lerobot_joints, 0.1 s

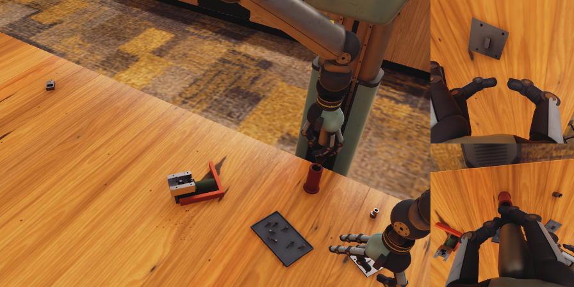R joints 90 -8 -119 109 -62 -9 114, 311 68 929, 0 1 -100, 0 100 1, 26, tips 0 -9 144, 23 2 145, 0 34 146, -23 1 144. L joints 49 42 -70 70 -70 -21 4, 526 315 813, -1 -5 -100, 24 97 -6, 16, tips 0 18 129, 23 -102 129, 0 -16 131, -23 -102 130. Torso joints 875. Base. Camera 1122 255 1679, -61 -39 -69, -54 84 0
{"right_j1.pos": 90.1, "right_j2.pos": -7.6, "right_j3.pos": -119.1, "right_j4.pos": 108.9, "right_j5.pos": -61.7, "right_j6.pos": -9.4, "right_j7.pos": 114.0, "right_grip.pos": 21, "right_thumb_x.pos": 0.0, "right_thumb_y.pos": -9.2, "right_thumb_z.pos": 143.7, "right_index_x.pos": 23.0, "right_index_y.pos": 1.9, "right_index_z.pos": 145.0, "right_middle_x.pos": 0.0, "right_middle_y.pos": 34.3, "right_middle_z.pos": 145.9, "right_ring_x.pos": -23.0, "right_ring_y.pos": 0.9, "right_ring_z.pos": 144.2, "left_j1.pos": 49.3, "left_j2.pos": 42.3, "left_j3.pos": -69.6, "left_j4.pos": 70.2, "left_j5.pos": -70.3, "left_j6.pos": -20.8, "left_j7.pos": 4.1, "left_grip.pos": 13, "left_thumb_x.pos": 0.0, "left_thumb_y.pos": 17.7, "left_thumb_z.pos": 129.0, "left_index_x.pos": 23.0, "left_index_y.pos": -102.1, "left_index_z.pos": 129.3, "left_middle_x.pos": 0.0, "left_middle_y.pos": -16.3, "left_middle_z.pos": 130.8, "left_ring_x.pos": -23.0, "left_ring_y.pos": -102.2, "left_ring_z.pos": 129.5, "t1.pos": 874.6, "forward.pos": 0.0, "left.pos": 0.0, "turn_left.pos": 0.0}

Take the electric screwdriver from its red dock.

{"right_j1.pos": 92.4, "right_j2.pos": -6.6, "right_j3.pos": -116.4, "right_j4.pos": 111.6, "right_j5.pos": -63.4, "right_j6.pos": -7.6, "right_j7.pos": 115.7, "right_grip.pos": 9, "right_thumb_x.pos": 0.0, "right_thumb_y.pos": 11.7, "right_thumb_z.pos": 131.9, "right_index_x.pos": 23.0, "right_index_y.pos": -1.9, "right_index_z.pos": 143.0, "right_middle_x.pos": 0.0, "right_middle_y.pos": 17.3, "right_middle_z.pos": 141.9, "right_ring_x.pos": -23.0, "right_ring_y.pos": -0.5, "right_ring_z.pos": 143.4, "left_j1.pos": 48.7, "left_j2.pos": 41.5, "left_j3.pos": -70.1, "left_j4.pos": 68.4, "left_j5.pos": -68.8, "left_j6.pos": -20.7, "left_j7.pos": 2.8, "left_grip.pos": 13, "left_thumb_x.pos": 0.0, "left_thumb_y.pos": 17.7, "left_thumb_z.pos": 129.0, "left_index_x.pos": 23.0, "left_index_y.pos": -101.4, "left_index_z.pos": 129.6, "left_middle_x.pos": 0.0, "left_middle_y.pos": -16.7, "left_middle_z.pos": 130.6, "left_ring_x.pos": -23.0, "left_ring_y.pos": -102.5, "left_ring_z.pos": 129.3, "t1.pos": 885.6, "forward.pos": -0.1, "left.pos": -0.1, "turn_left.pos": 0.0}
